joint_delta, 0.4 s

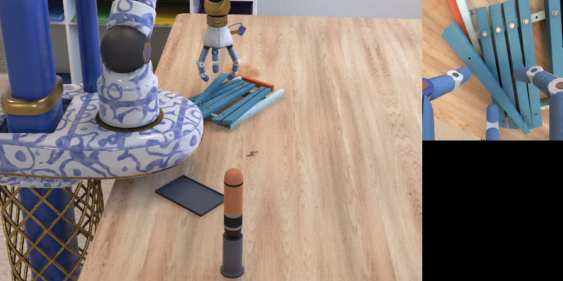R joints -78 41 -13 100 10 43 140, 241 435 81, 1 -4 -100, 18 -98 4, 64, tips 0 -40 146, 34 20 146, -34 20 147. Torso joints 522. Base. Camera 354 -1466 903, -6 87 -48, 100 7 0

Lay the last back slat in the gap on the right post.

R526474496552516481491534t500481500i516509500m483509500 B500500500
